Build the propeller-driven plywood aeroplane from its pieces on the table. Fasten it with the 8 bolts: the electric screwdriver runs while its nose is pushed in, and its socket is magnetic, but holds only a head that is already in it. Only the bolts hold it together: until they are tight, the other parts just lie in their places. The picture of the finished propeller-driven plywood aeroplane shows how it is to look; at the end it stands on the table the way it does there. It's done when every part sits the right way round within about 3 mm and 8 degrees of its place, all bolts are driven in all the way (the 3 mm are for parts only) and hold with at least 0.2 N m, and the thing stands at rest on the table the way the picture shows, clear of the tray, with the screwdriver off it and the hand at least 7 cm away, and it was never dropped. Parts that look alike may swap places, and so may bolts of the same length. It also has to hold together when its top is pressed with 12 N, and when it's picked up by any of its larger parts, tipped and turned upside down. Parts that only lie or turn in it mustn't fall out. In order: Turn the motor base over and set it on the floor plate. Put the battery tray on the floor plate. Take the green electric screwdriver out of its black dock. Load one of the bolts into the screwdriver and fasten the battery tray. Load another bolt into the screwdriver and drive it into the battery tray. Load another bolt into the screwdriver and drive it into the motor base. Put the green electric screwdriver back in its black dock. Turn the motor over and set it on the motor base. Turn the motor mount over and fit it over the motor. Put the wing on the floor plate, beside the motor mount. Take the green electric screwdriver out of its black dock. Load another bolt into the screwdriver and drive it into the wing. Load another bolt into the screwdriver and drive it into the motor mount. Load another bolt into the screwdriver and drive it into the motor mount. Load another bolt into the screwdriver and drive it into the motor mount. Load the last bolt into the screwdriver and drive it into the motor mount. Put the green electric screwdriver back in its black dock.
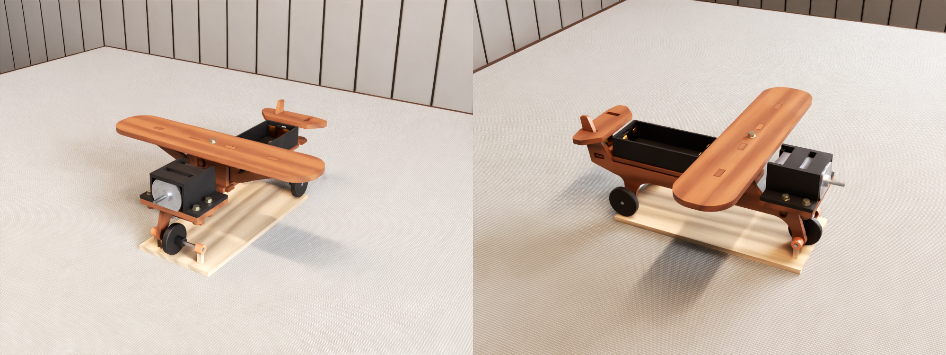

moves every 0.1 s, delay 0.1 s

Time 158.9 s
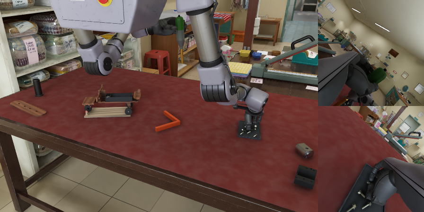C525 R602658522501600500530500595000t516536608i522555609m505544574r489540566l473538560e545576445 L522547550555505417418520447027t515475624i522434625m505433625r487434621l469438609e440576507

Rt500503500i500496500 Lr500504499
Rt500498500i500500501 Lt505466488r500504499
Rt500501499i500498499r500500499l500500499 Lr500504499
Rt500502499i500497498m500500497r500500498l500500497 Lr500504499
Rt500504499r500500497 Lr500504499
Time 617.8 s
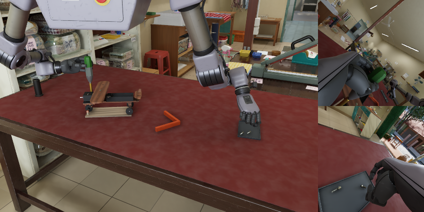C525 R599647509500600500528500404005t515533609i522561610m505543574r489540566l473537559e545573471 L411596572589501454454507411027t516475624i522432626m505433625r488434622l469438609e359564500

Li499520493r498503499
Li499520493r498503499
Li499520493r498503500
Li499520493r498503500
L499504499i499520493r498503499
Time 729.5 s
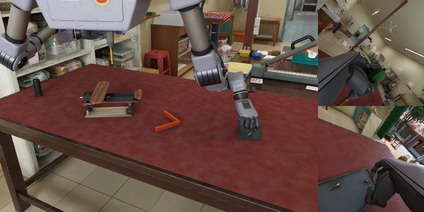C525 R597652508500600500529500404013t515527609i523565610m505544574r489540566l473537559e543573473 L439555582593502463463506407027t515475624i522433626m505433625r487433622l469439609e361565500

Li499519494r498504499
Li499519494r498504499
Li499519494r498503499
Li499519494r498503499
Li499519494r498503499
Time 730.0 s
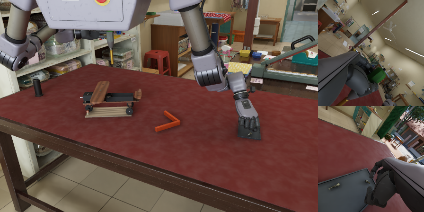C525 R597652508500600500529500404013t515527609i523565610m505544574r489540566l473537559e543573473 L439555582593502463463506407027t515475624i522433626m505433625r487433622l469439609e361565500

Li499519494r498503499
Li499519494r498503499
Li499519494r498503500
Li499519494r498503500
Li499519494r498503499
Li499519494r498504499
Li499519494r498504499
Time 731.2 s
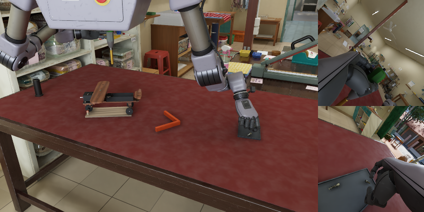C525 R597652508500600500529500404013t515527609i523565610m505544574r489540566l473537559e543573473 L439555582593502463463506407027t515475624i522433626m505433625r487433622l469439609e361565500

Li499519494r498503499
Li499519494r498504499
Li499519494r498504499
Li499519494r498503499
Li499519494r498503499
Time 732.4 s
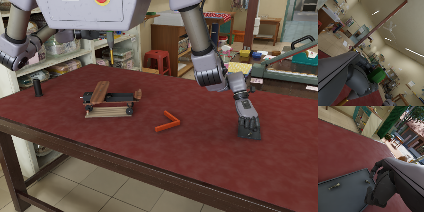C525 R597652508500600500529500404013t515527609i523565610m505544574r489540566l473537559e543573473 L439555582593502463463506407027t515475624i522433626m505433625r487433622l469439609e361565500

Li499519494r498504499
Li499519494r498503499
Lt505467488i499519494r498503499
Li499519494r498503499
Li499519494r498503499
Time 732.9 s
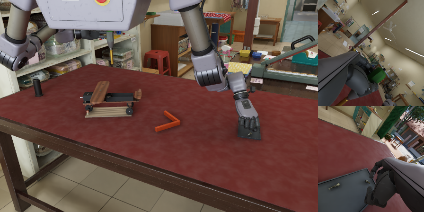C525 R597652508500600500529500404013t515527609i523565610m505544574r489540566l473537559e543573473 L439555582593502463463506407027t516475624i522433626m505433625r487433622l469439609e361565500

Li499519494r498503500
Li499519494r498503500
Li499519494r498503499
Li499519494r498504499
Li499519494r498504499
Li499519494r498503499
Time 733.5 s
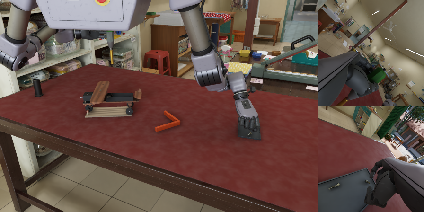C525 R597652508500600500529500404013t515527609i523565610m505544574r489540566l473537559e543573473 L439555582593502463463506407027t516475624i522433626m505433625r487434622l469439609e361565500

Li499519494r498503499
Li499519494r498503499
Li499519494r498503500
Li499519494r498503500
Li499519494r498503499
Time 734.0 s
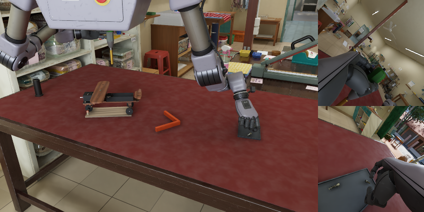C525 R597652508500600500529500404013t515527609i523565610m505544574r489540566l473537559e543573473 L439555582593502463463506407027t516475624i522433626m505433625r487433622l469439609e361565500

R500499499500501500500t500503500i500497500 L503499499500502500500i499519494r498504499
R501498494500502500500t500501500i500499500 L511500497501504500500i499519494r498504499
R502501491500503500500t501503499i500497499m500500499r500500499 L522500494503508500500i499519494r498503499
R501509492t501506497i500495497m500500497r500500497l500500498 L535501490504513500500i499519494r498503499
R500515496500502500500t501508497i499493497 L544501488505517500500i499519494r498503499
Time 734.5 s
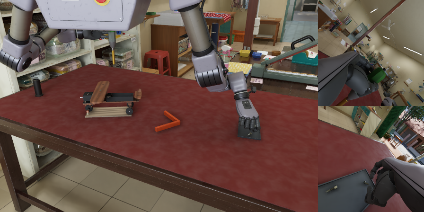C525 R598652506500600500527500404010t515529609i522564609m505544574r489540566l473537559e544573471 L443555581591502458458507410027t516475624i522433626m505433625r488434622l469439609e366568501

R499515500t501507498i500494498m500500497r500500497l500500497 L549501488505518500500i499519494r498503500
R500510501500500500500i500496499m500500497r500500497 L551501487505519500500i499519494r498503500
Rt500503500i500497500m500500497r500500497l500500498 L551501486505519500500i499519494r498503499
R500501500t499495503i501505504m500500504r500500505l500500503 L551502485506519500500i499519494r498504499
Rl500500504 L550503486506518500500i499519494r498504499
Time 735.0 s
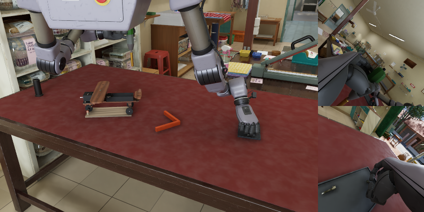C525 R598658505500600500526500403000t517538606i522555607m505544569r489540560l473537556e544573474 L469556572571507430430515431027t516475624i522433626m505433625r488434622l469439609e403573512

L545503488505516500500i499519494r498503499
Ri500501500r500500501 L532502492504512500500t504467488i499519494r498503499
L520501494503508500500i499519494r498503499
L509500497i499519494r498503499
Li499519494r498503499
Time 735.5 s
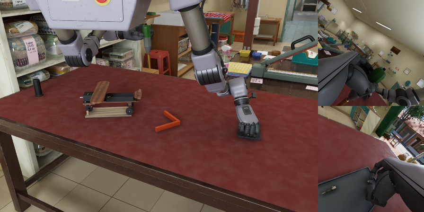C525 R598658505500600500526500403005t516532609i522560610m505544574r489540566l473537560e544573474 L486558567554512416416519449027t516475624i522433626m505433625r488434622l469439609e420569517

R500500500 Li499519494r498503499
Li499519494r498503500
Li499519494r498503500
Li499519494r498503499
Li499519494r498504499
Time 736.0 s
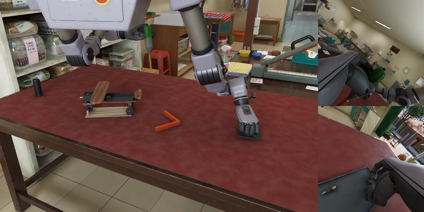C525 R598658505500600500526500403005t516532609i522560610m505544574r489540566l473537560e544573474 L486558567553512416416519449027t516475624i522433626m505433625r488434622l469439609e420569517

Li499519494r498504499
Li499519494r498503499
Li499519494r498503499
R501501500 Li499519494r498503499
R501502501 Li499519494r498503499
R501502501 Li499519494r498503499
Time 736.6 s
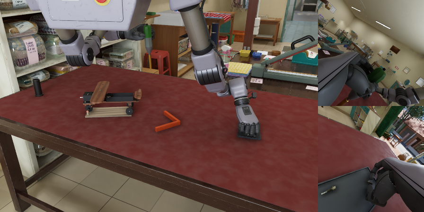C525 R598658505500600500526500403005t516532609i522560609m505544574r489540566l473537560e544573474 L486558567553512416416519449027t516475624i522433626m505433625r488434622l469439609e420569517

R500503501 Li499519494r498503499
R500503500 Lt503467488i499519494r498503500
Li499519494r498503500
Rt500504500i500497500 Li499519494r498503499
Rt500505500i500496500 Li499519494r498505499
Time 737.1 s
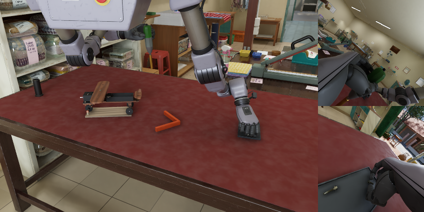C525 R598658505500600500526500403003t516534608i522559609m505544574r489540566l473537560e544572476 L486558567553512416416519449027t515475624i522433626m505433625r487433622l469439609e420569517

Ri500496500 Lt505467488i499519494r498504499
Ri500496501 Li499519494r498504499
R499503500t500502501i500496501 Li499519494r498504499
Ri500496501 Li499519494r498504499
Rt500499501i500498501 Li499519494r498504499
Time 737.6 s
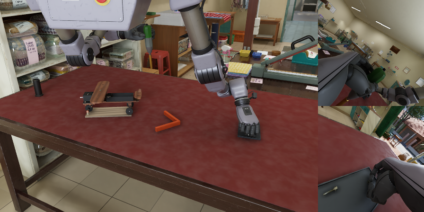C525 R599658505500600500526500403000t515539608i521553609m505544574r489540566l473537560e544572476 L487558567553512416416519449027t515475624i522433626m505433625r487433622l469439609e420569517

R498503499t501500499i500499499r500500499l500500499 Li499519494r498504499
Rt501502498i500498498m500500498r500500497l500500498 Li499519494r498504499
Rt501504499i500497499m500500497l500500497 Li499519494r498504499
Rt500503500m500500497r500500497 Li499519494r498504499
Ri500498500m500500497r500501498l500501498 Li499519494r498504499
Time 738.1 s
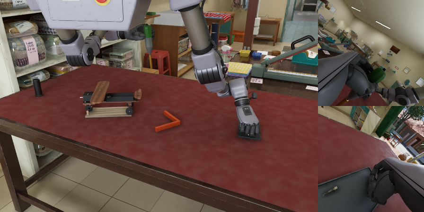C525 R598658505500600500526500403000t516539607i521552608m505544571r489540563l473537557e544572476 L486558567553512416416519449027t515475624i522433626m505433625r487433622l469439609e420569517

Ri500498499r500501498 Li499519494r498504499
Rm500500498l500501499 Li499519494r498504499
Li499519494r498504499
Li499519494r498504499
Li499519494r498504499
Li499519494r498504499
R499502500 Li499519494r498504499
R499500500 Li499519494r498504499
R499498500 Li499519494r498504499
R499495499i500497499 Li499519494r498504499
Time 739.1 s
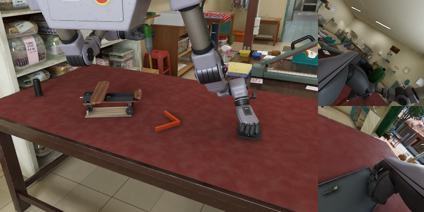C525 R598658505500600500526500403000t515539607i521552609m505544568r489541561l473539555e544572475 L486558567553512416416519449027t515475624i522433626m505433625r487433622l469439609e420569517

R500491500t501503499 Li499519494r498504499
R500485500 Li499519494r498504499
R499480500t501503499i500497498 Li499519494r498504499
R499485500 Li499519494r498504499
Li499519494r498504499
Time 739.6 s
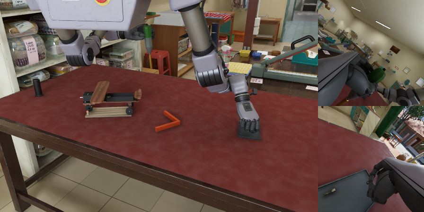C525 R598652505500600500526500403000t515540608i521552609m505544568r489541561l473539555e544573470 L486558567553512416416519449027t515475624i522433626m505433625r487433622l469439609e420569517

Li499519494r498504499
Li499519494r498504499
R500500500 Lt505467488i499519494r498504499
Li499519494r498504499
Li499519494r498504499
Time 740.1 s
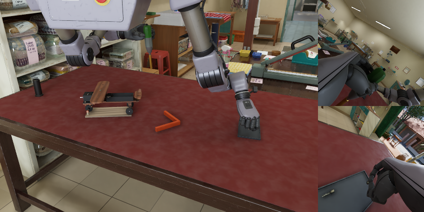C525 R598651505500600500526500403000t515540608i521552609m505544568r489541561l473539555e544574469 L486558567553512416416519449027t515475624i522433626m505433625r487434622l469439609e420569517

Li499519494r498504499
Ri500496498 Li499519494r498504499
Li499519494r498504499
Li499519494r498504499
Li499519494r498504499
Li499519494r498504499
Li499519494r498504499
Li499519494r498504499
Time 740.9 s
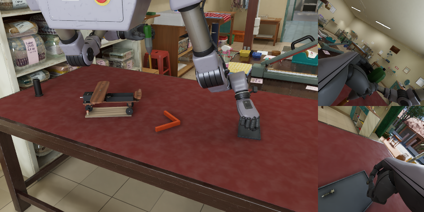C525 R598651505500600500526500403000t515540608i521551609m505544568r489541561l473539555e544574469 L486558567553512416416519449027t516475624i522433626m505433625r488434622l469439609e420569517

Li499519494r498504499
Li499519494r498504499
Li499519494r498504499
Li499519494r498504499
Li499519494r498504499
Li499519494r498504499
R494498504502496501500 Li499519494r498504499
R486495509505491503500 Li499519494r498504499
R475492515510484506500 Li499519494r498504499
R468490519513478508500 Li499519494r498504499
R463488522516474509500 Li499519494r498504499
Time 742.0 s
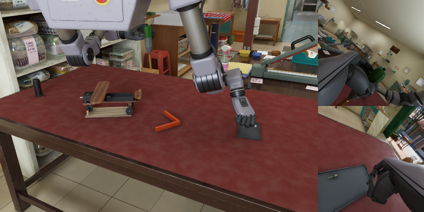C525 R589648511492599511544513411000t515540608i521551609m505544568r489541561l473539555e540576460 L486558567553512416416519449027t516475624i522433626m505433625r488434622l469439609e420569517

R461486524517473509500 Li499519494r498504499
R461485525517473509500 Li499519494r498504499
R461484526517473509500 Li499519494r498504499
R461484526517472510500 Li499519494r498504499
R462485526517472510500 Li499519494r498504499
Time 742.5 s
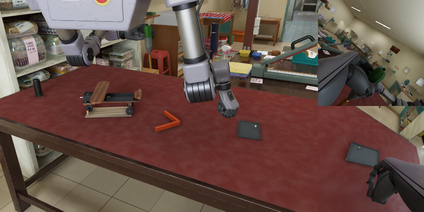C525 R570640523470591528572541444000t515540608i521551609m505544568r489541561l473539555e533579449 L486558567553512416416519449027t516475624i522433626m505433625r488434622l469439609e420569517

R462486526517472510500 Li499519494r498504499
R462486526517473510500 Li499519494r498504499
R461486527517473510500 Lt504467488i499519494r498504499
R461486528517472510500 Li499519494r498504499
R460487528517472510500 Li499519494r498504499
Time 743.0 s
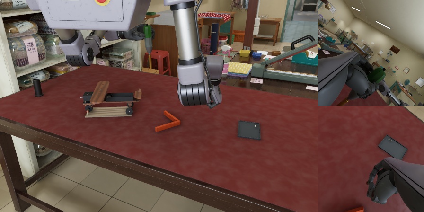C525 R547632537438573529577564504000t515540608i521551609m505544568r489541561l473539555e527579445 L486558567553512416416519449027t516475624i522433626m505433625r488434622l469439609e420569517

R461487528517473510500 Li499519494r498504499
R461487529517473510500 Li499519494r498504499
R461487531517472510500 Li499519494r498504499
R461487531517472510500 Li499519494r498504499
R462487530516473510500 Li499519494r498504499
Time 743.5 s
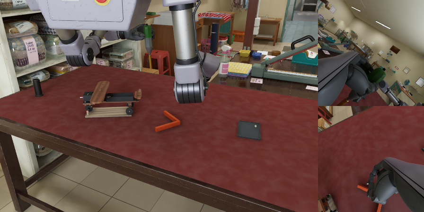C525 R526624551417555512551566555000t515540608i521551609m505544568r489541561l473539555e525580453 L486558567553512416416519449027t516475624i522433626m505433625r488434622l469439609e420569517

R460486530516473510500 Li499519494r498504499
R459485530517472510500 Li499519494r498504499
R459485530517472510500 Li499519494r498504499
R458485531517472510500 Li499519494r498504499
R460486530515474509500 Li499519494r498504499
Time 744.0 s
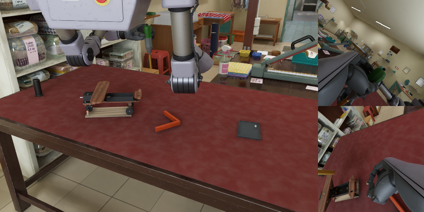C525 R504617564410540483506550587000t515540608i521551609m505544568r489541561l473539555e522578473 L486558567553512416416519449027t516475624i522433626m505433625r488434622l469439609e420569517

R461487528515475508500 Li499519494r498504499
R469487521512481507500 Li499519494r498504499
R478486514508487505500 Li499519494r498504499
R488485506504492502500 Li499519494r498504499
R494484502 Li499519494r498504499
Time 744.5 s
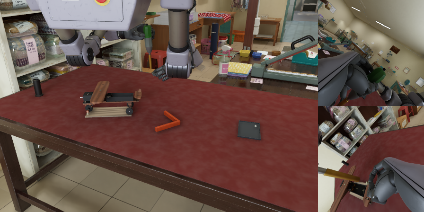C525 R490609573415536462474532591000t515540608i521551609m505544568r489541561l473539555e518572491 L486558567553512416416519449027t516475624i522433626m505433625r488434622l469439609e420569517

R498488500501499500500 Li499519494r498504499
Li499519494m500509497r498504499
R501499500 Li499519494r498504499
Li499519494r498504499
Li499519494r498504499
Li499519494r498504499
Li499519494r498504499
Li499519494r498504499
Lt503467488i499519494r498504499
Li499519494r498504499
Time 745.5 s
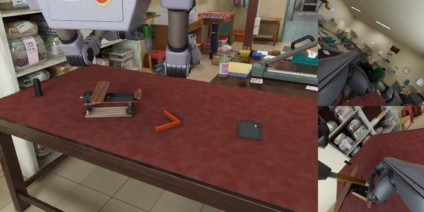C525 R490606573415537462473531591000t515540608i521551609m505544568r489541561l473539555e517572491 L486558567553512416416519449027t516475624i522433626m505433625r488434622l469439609e420569517

Li499519494r498504499
Lt504467488i499519494r498504499
Li499519494r498504499
Li499519494r498504499
Li499519494r498504499
Li499519494r498504499
Lt505467488i499519494r498504499
Li499519494r498504499
Li499519494r498504499
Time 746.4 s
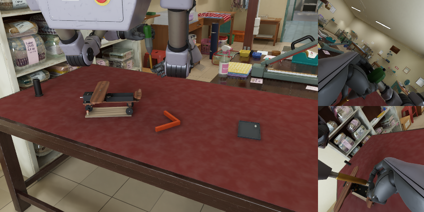C525 R490606573415537462473531591000t515540608i521551609m505544568r489541561l473539555e517572491 L486558567553512416416519449027t515475624i522433626m505433625r487433622l469439609e420569517

Li499519494r498504499
Li499519494r498504499
Li499519494r498504499
Li499519494r498504499
Li499519494r498504499
Li499519494r498504499
Li499519494r498504499
Li499519494r498504499
Li499519494r498504499
Li499519494r498504499
Li499519494r498504499
Li499519494r498504499
Li499519494r498504499
R499499500500502499500 Li499519494r498504499
R499497499499505498500 Li499519494r498504499
R499495497499505498500 Li499519494r498504499
R500496497500503499500 Li499519494r498504499
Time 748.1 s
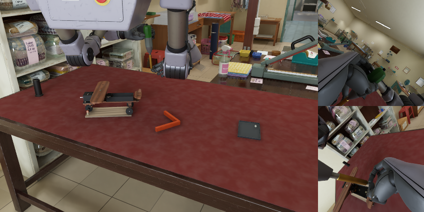C525 R490605572414538466478533592000t515540608i521551609m505544568r489541561l473539555e516574488 L486558567553512416416519449027t515475624i522433626m505433625r487433622l469439609e420569517

R500497499 Li499519494r498504499
R501498501 Li499519494r498504499
R502499501500500501500 Li499519494r498504499
R502499501499500502500 Li499519494r498504499
R501500501497499506500 Li499519494r498504499
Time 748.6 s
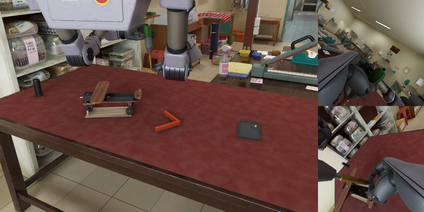C525 R490604572413537467478532592000t515540608i521551609m505544568r489541561l473539555e516574487 L486558567553512416416519449027t515475624i522433626m505433625r487433622l469439609e420569517

R500501501494499511500 Li499519494r498504499
R499501500492498515500 Li499519494r498504499
R498501499492498516500 Li499519494r498504499
R498501499493499515500 Li499519494m500510497r498504499
R498501500495499511500i500496497 Li499519494r498504499
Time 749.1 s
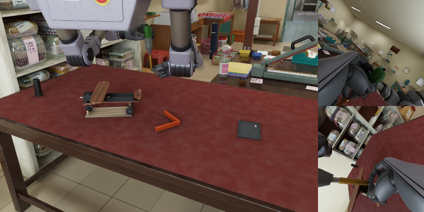C525 R489604572409511461467537587000t515540608i521551609m505544568r489541561l473539555e522571492 L486558567553512416416519449027t515475624i522433626m505433625r487433622l469439609e420569517

R498500500497499506500 Li499519494r498504499
R499500500 Li499519494r498504499
Li499519494r498504499
R500501500500500500500 Li499519494r498504499
R500500500 Li499519494r498504499
